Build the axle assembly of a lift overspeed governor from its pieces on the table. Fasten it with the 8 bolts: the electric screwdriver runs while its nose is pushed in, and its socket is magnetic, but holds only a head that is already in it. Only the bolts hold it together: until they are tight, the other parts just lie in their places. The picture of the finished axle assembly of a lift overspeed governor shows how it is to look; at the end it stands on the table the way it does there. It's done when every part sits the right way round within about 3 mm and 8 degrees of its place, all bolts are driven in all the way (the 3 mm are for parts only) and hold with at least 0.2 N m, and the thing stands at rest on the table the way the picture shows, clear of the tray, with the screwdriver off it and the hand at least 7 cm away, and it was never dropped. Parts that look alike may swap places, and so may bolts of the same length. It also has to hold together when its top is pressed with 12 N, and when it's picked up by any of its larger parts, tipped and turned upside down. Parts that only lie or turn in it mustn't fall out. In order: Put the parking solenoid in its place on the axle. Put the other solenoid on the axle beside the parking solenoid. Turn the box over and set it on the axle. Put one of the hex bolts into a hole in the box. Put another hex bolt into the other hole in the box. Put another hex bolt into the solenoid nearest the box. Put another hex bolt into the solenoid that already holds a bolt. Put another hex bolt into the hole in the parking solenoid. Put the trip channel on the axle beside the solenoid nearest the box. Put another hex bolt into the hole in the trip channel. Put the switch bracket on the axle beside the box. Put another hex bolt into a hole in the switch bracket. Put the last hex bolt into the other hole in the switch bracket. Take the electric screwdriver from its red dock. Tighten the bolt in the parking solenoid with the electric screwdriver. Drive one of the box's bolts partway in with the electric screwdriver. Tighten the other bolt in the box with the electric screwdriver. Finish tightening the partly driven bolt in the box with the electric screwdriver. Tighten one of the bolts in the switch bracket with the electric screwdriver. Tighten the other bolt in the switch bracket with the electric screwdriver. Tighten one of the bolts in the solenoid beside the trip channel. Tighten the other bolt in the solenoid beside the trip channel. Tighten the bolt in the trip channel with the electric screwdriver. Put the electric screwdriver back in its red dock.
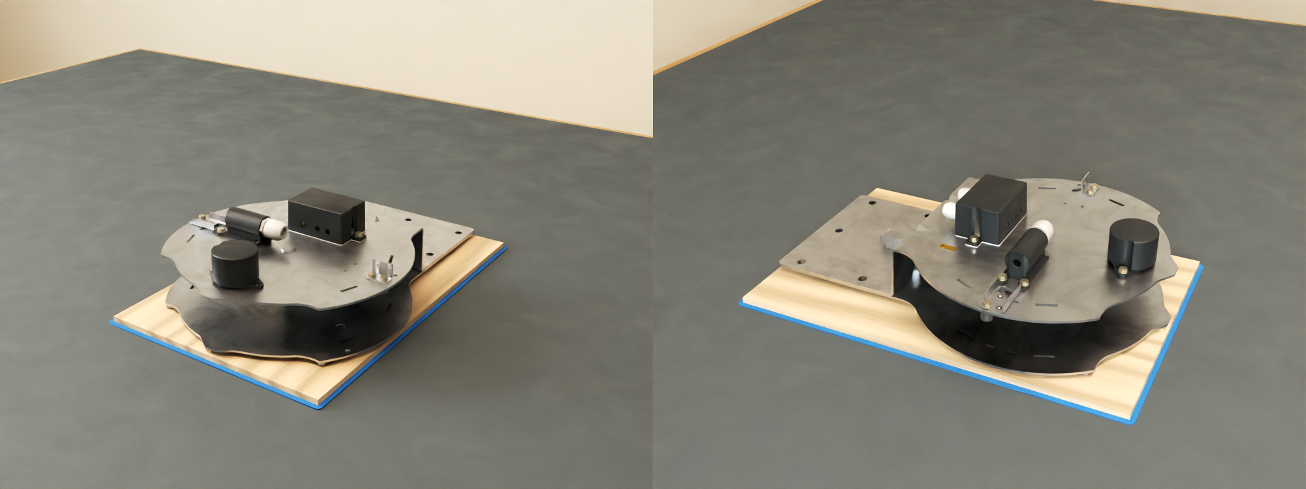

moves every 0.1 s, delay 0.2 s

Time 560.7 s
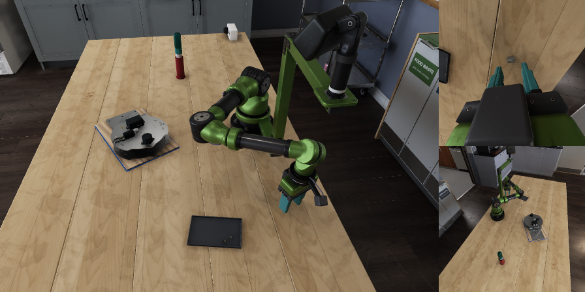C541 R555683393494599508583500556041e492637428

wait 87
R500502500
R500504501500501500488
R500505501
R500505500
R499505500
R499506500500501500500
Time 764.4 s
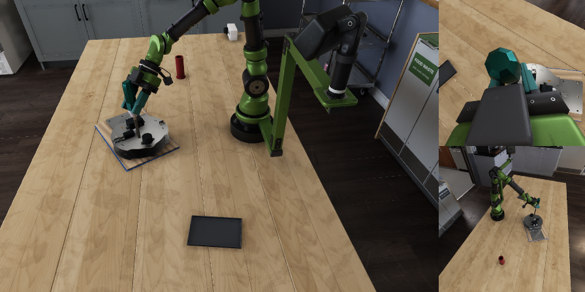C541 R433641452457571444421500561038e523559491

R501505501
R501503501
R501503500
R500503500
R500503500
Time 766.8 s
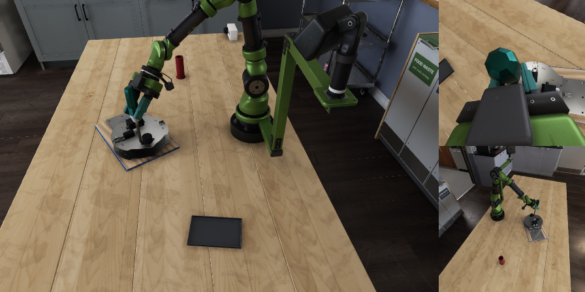C541 R433644452457571444421500561038e521559491

hold
R500500500
R500501500
R500501500
R501502500
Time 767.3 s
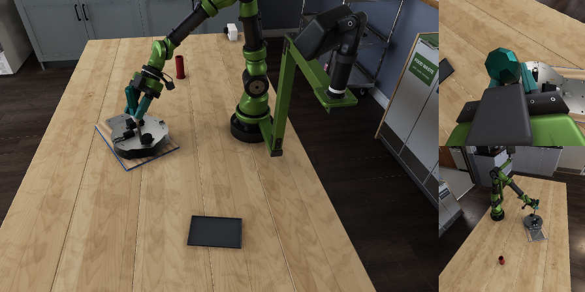C541 R433644452457571444421500561038e522559491

R501503501
hold
hold
R501503500
R501504500
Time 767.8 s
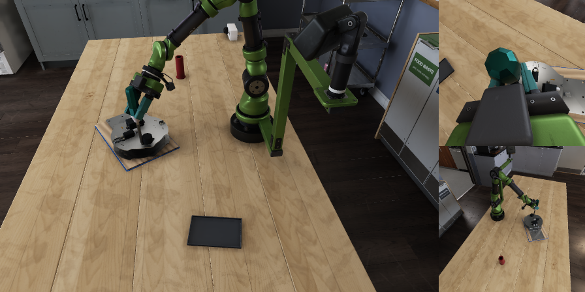C541 R434644452457571444421500561038e522559491

hold
R501504500
hold
R501504500
hold
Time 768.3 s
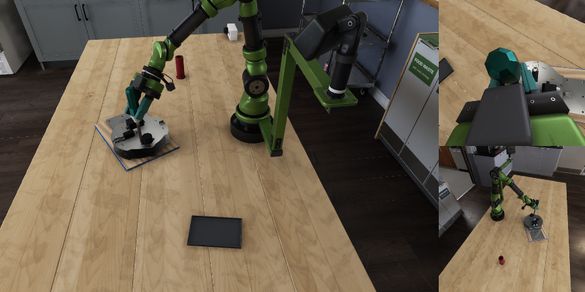C541 R434645452456571445421499561038e522559491

hold
R500504500500500499500
hold
hold
hold
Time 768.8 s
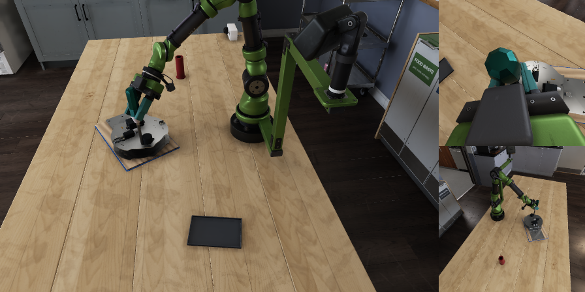C541 R434645452457571444421500561038e521559491

R501503500
R501502500
R501501500
R500500500
hold
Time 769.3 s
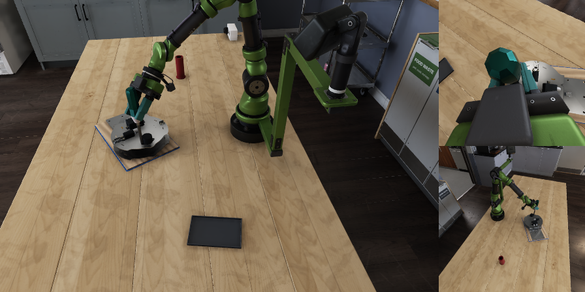C541 R434645452457571444421500561038e521559491

hold
hold
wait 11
R501503500
R501504500
R501504500
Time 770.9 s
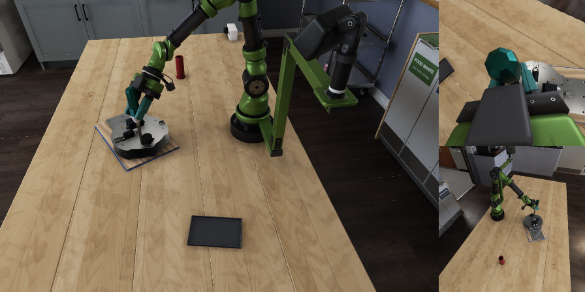C541 R434645452457571444421500561038e521559491

R500505500
R500505500
hold
R501505500
hold
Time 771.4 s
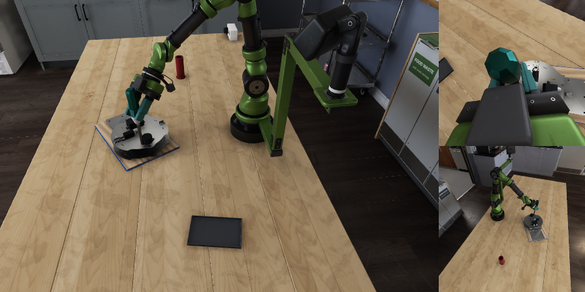C541 R434646452457571444421500561038e521559491

hold
R500505500
hold
R501505500
hold
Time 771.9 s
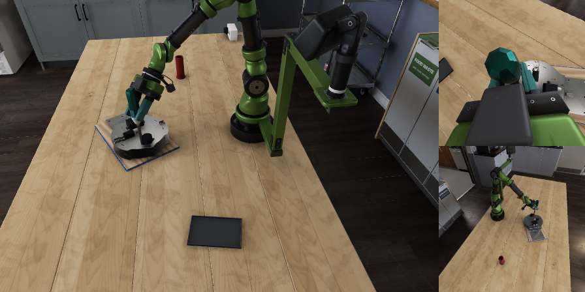C541 R434646452457571444421500561038e521559491

hold
hold
hold
R500505500
hold
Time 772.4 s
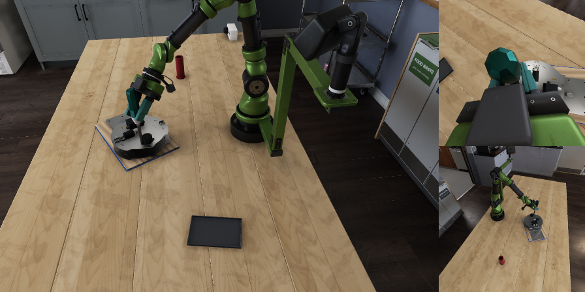C541 R434646452457571444421500561038e521559491

R501505500
hold
hold
hold
hold
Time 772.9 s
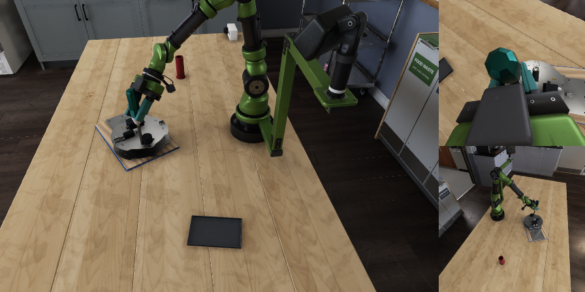C541 R434647452457570444421500561038e521559491

hold
hold
hold
hold
hold
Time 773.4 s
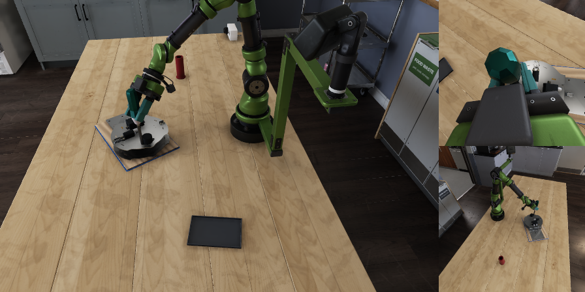C541 R434647452457570444421500561038e520559491

hold
hold
hold
hold
hold
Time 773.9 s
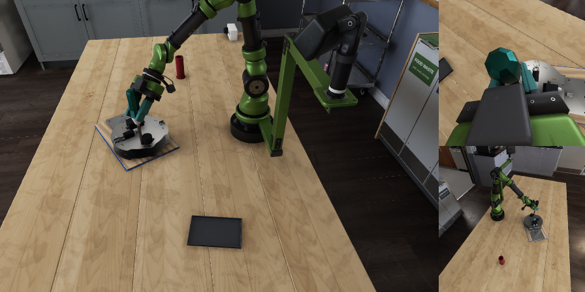C541 R434647452457570444421500561038e520559491

R500504500
hold
hold
hold
hold
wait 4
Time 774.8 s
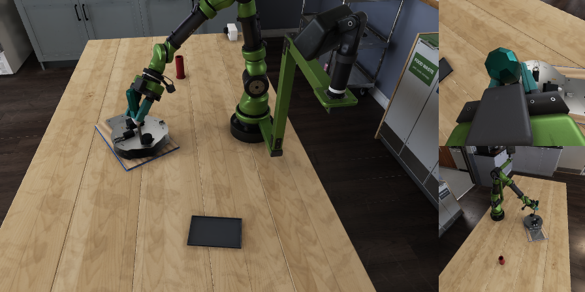C541 R434647452457571444421500561038e520559491

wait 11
R500502500
R500495499
R499487499
R498481499
R497480500
R497487504
R498492511
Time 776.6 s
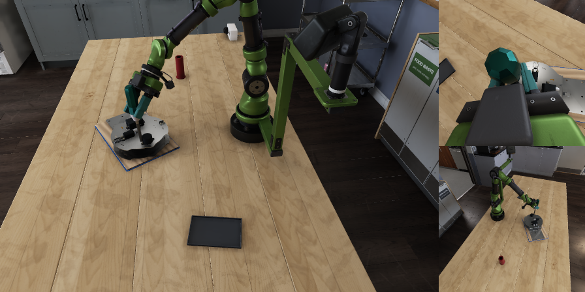C541 R433641452457571444421500561038e524559491

R498496520
R498498528
R497500537
R497500543
R497499543
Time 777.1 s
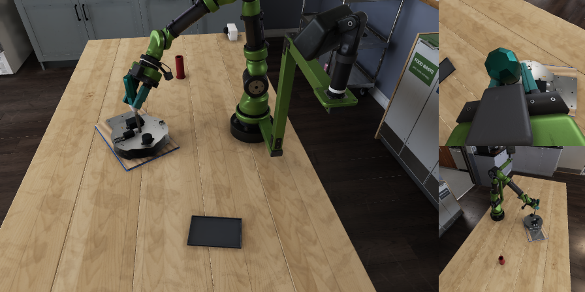C541 R432638464457571444421500561038e524559493

R497499538
R498500530
R498502520
R498505511
R498508505
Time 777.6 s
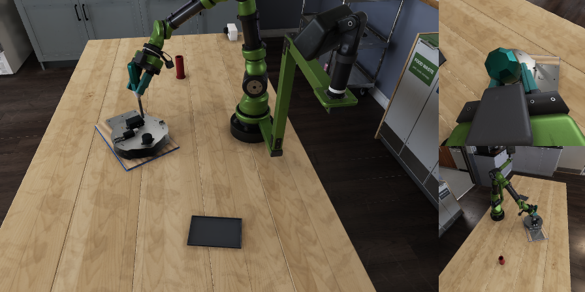C541 R430639483457571444421500561038e520560496

R497510501
R498510499
R499507499
R499503500
R500502500
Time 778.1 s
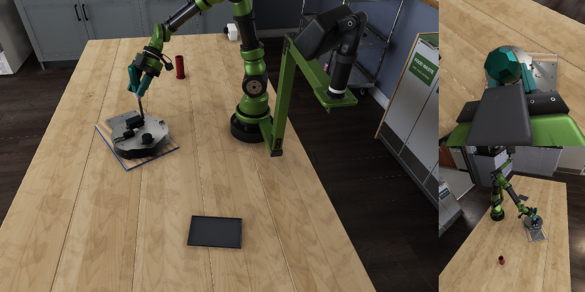C541 R429644484457571444421500561038e516560497

R501502500
R501502500
R501503500
hold
R501502499
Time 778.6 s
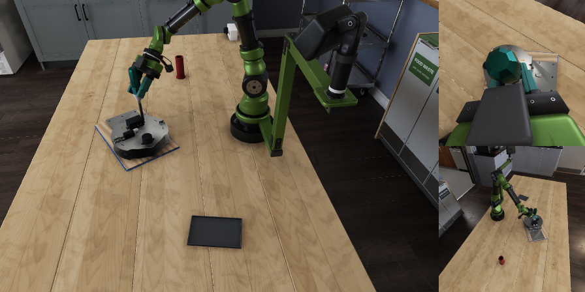C541 R429644484457571444421500561038e516560497

R501502499
hold
hold
hold
hold
